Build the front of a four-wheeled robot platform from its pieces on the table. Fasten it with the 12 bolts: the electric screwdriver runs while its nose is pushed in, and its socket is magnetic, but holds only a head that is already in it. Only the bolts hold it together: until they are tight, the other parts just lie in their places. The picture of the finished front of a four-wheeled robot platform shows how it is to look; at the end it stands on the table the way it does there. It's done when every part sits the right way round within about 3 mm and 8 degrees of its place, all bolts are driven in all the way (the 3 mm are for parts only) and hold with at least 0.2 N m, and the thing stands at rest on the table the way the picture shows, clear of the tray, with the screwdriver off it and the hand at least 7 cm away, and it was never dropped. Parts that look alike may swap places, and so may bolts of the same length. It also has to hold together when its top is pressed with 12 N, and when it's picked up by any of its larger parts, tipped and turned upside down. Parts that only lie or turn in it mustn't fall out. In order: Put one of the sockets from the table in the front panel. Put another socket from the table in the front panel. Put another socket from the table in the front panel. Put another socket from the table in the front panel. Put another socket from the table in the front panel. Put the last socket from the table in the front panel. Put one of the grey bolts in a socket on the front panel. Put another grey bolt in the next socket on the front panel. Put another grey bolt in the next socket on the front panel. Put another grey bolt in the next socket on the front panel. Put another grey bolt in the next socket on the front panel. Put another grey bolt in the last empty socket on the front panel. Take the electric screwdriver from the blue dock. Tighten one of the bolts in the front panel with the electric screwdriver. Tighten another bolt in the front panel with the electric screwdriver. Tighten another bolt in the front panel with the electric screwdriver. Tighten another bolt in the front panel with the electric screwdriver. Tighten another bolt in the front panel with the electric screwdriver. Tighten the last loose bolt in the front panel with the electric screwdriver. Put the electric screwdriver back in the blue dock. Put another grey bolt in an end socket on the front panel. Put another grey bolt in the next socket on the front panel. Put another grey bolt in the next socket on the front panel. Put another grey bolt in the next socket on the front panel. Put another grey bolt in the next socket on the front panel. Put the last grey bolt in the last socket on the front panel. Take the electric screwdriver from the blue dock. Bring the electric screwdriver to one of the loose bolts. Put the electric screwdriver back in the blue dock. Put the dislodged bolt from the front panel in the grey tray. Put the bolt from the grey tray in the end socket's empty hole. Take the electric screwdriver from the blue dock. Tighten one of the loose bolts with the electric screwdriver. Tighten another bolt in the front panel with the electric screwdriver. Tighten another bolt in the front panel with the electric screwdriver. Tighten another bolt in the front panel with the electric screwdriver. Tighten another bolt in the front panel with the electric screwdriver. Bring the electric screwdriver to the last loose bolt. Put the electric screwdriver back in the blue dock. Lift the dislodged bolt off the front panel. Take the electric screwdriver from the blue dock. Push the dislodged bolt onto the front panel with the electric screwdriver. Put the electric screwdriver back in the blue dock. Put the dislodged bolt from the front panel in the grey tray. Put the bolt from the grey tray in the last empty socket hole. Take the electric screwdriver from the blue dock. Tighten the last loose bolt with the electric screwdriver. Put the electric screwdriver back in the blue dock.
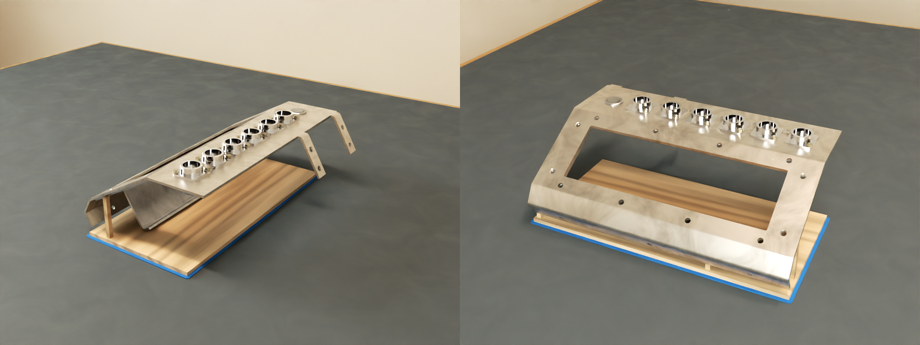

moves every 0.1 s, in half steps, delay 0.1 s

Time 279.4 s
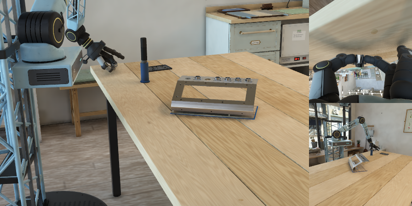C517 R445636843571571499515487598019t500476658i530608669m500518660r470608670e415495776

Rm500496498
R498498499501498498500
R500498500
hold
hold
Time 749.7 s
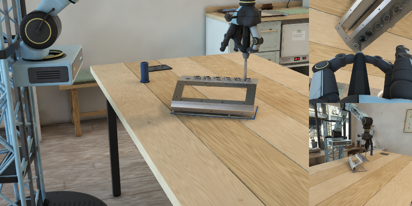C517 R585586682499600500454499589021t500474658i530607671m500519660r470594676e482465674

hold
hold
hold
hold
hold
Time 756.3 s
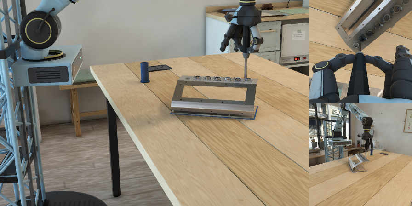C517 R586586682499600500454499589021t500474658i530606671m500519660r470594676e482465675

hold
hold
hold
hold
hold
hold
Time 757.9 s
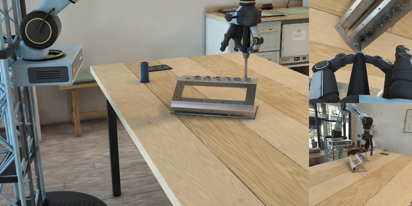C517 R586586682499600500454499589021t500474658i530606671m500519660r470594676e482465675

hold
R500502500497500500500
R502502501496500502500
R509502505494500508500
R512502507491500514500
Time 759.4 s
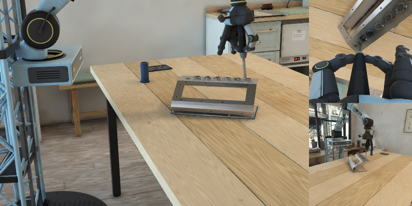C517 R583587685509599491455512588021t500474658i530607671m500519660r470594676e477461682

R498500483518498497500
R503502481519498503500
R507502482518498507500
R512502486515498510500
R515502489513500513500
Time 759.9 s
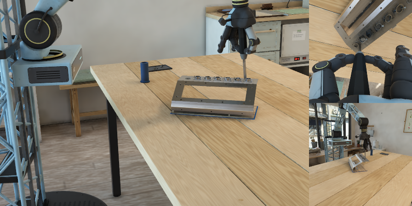C517 R583587680508599507454498589021t500474658i530606671m500519660r470594676e476460671

R516502493507500516500
R518504500503498518500
R517504504499498517500
R518502507494500516500m500480489
R514502512490500515500
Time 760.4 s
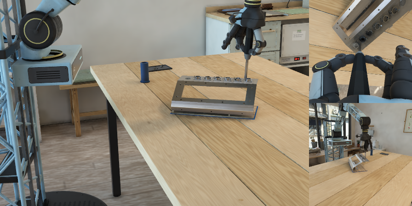C517 R587587680494599510454488588021t500474658i530606671m500519660r470594676e485468668

R511504515487500513500
R507502516484498507500
R502502520482498503500
R497502519480500499500
R493502518482500493500
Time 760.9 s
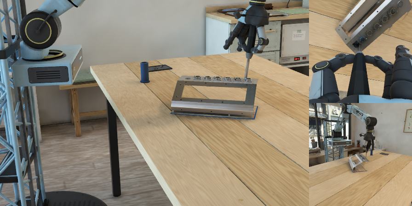C517 R589587683486599496454497589021t500474658i530606671m500519660r470594676e491475675

R488500514486498488500
R483498504496498486500
R484498494504498485500
R490498484512500489500
R495498481515500494500
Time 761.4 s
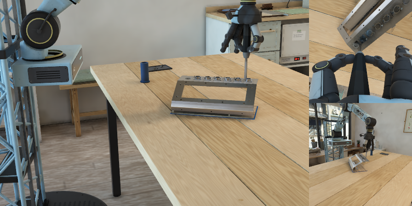C517 R586586684497600492454506589021t500474658i530606671m500519660r470594676e484468680

R500500487511500499500
R499500494506500499500
R500500500
hold
hold
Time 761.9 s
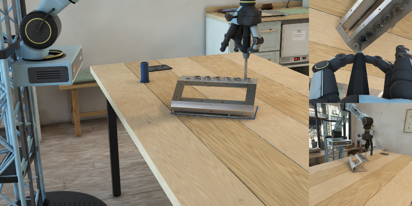C517 R586586682499600499454501589021t500474658i530606671m500519660r470594676e482466675

hold
hold
hold
hold
hold
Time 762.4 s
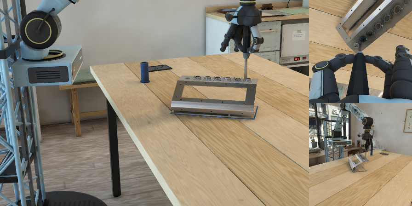C517 R586586682499600499454501589021t500474658i530606671m500519660r470594676e482466675

hold
hold
hold
hold
hold
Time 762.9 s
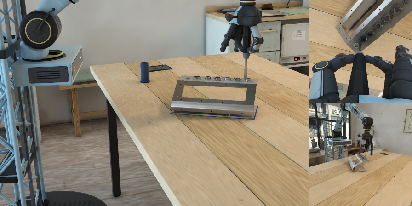C517 R586586682499600499454501589021t500474658i530606671m500519660r470594676e483466675

hold
hold
hold
hold
hold
Rt500513494
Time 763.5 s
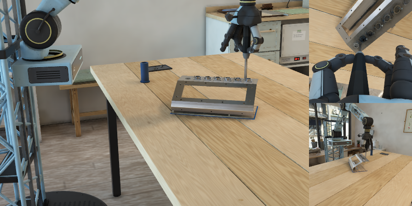C517 R586586682499600499454501589021t500474658i530606671m500519660r470594676e483466675

hold
hold
hold
hold
hold
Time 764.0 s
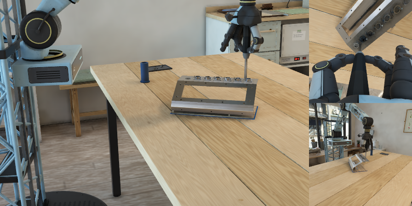C517 R586586682499600499454501589021t500474658i530606671m500519660r470594676e483466675

hold
hold
hold
hold
hold
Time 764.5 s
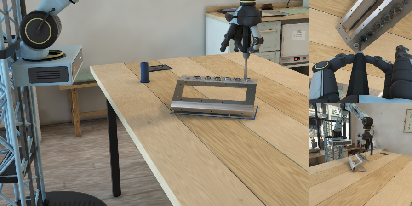C517 R586586682499600499454501589021t500474658i530606671m500519660r470594676e483466675

hold
hold
hold
hold
R502500501
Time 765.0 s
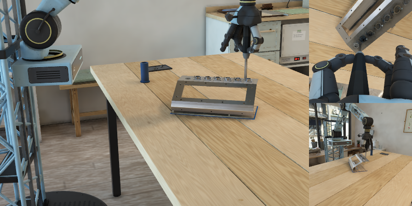C517 R586586682499600499454501589021t500474658i530606671m500519660r470594676e483466675

hold
hold
hold
hold
hold
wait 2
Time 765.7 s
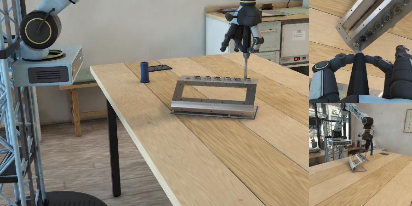C517 R586586683499600499454501589021t500474658i530606671m500519660r470594676e483466675

hold
R500502500
R500504500
R499506502
R500508500
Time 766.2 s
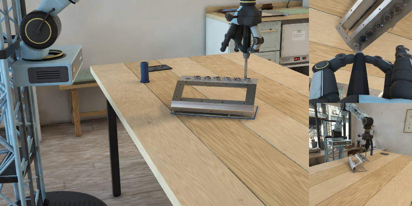C517 R586586683499600499454501589021t500474658i530606671m500519660r470594676e483466675

R500508500
hold
hold
hold
hold
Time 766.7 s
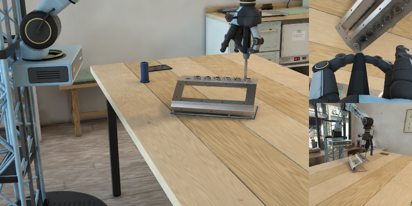C517 R586587683499600498454501589021t500474658i530606671m500519660r470594676e483466675

R500506500
hold
hold
R500506500m500480490
hold
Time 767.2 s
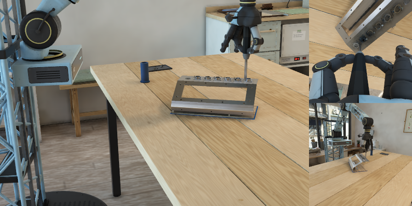C517 R586587683499600498454501589021t500474658i530606671m500519660r470594676e483466675

R498506499
hold
R500506500
R500508500
hold
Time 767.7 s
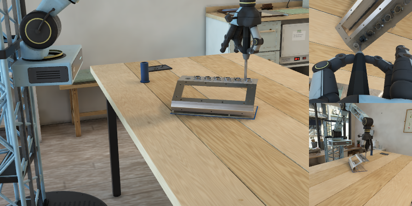C517 R586587682499600499454501589021t500474658i530606671m500519660r470594676e483466675

hold
hold
hold
hold
R502506501
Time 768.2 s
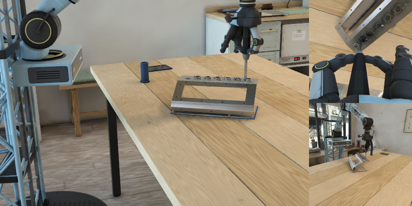C517 R586588683499600499454501589021t500474658i530606671m500519660r470594676e483466675

hold
hold
R500506500
hold
R500508500
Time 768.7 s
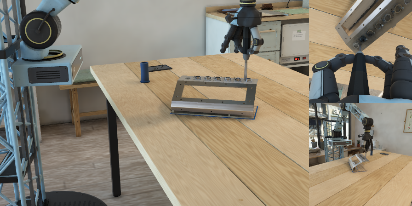C517 R586588683499600498454501589021t500474658i530606671m500519660r470594676e483466675

hold
hold
hold
hold
R500508500
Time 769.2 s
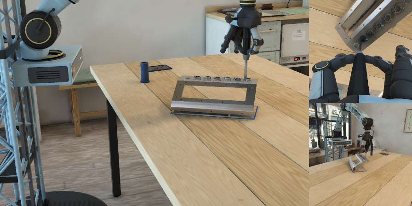C517 R586588683499600498454501589021t500474658i530606671m500519660r470594676e483466675

hold
hold
Rt500513494
hold
R501508498
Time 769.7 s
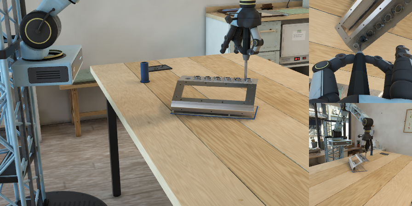C517 R586588683499600499454501589021t500474658i530606671m500519660r470594676e483466675

hold
hold
R500508500
hold
hold
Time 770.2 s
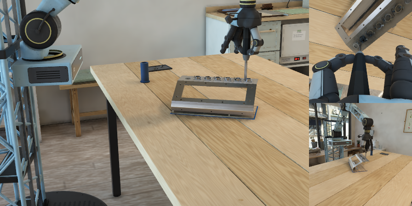C517 R586588683499600499454501589021t500474658i530606671m500519660r470594676e483467675

hold
hold
hold
hold
hold
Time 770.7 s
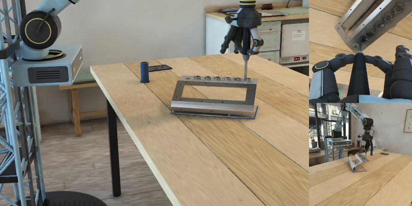C517 R586588683499600499454501589021t500474658i530606671m500519660r470594676e483467675

hold
hold
hold
hold
hold
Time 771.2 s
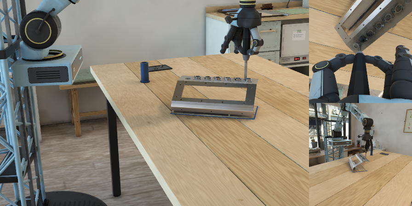C517 R586588683499600499454501589021t500474658i530606671m500519660r470594676e483467675

hold
hold
hold
hold
hold
hold
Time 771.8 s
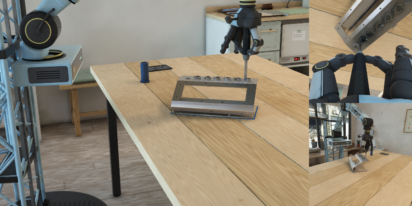C517 R586588683499600499454501589021t500474658i530606671m500519660r470594676e483467675

hold
hold
hold
hold
hold
hold
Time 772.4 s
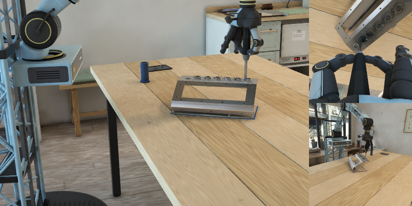C517 R586588683499600499454501589021t500474658i530606671m500519660r470594676e483467675

hold
hold
hold
hold
hold
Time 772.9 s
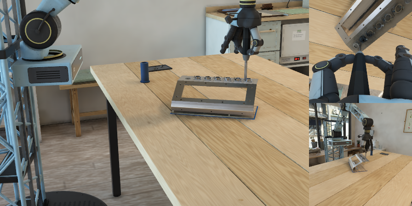C517 R586588683499600499454501589021t500474658i530606671m500519660r470594676e483467675

hold
hold
hold
hold
hold
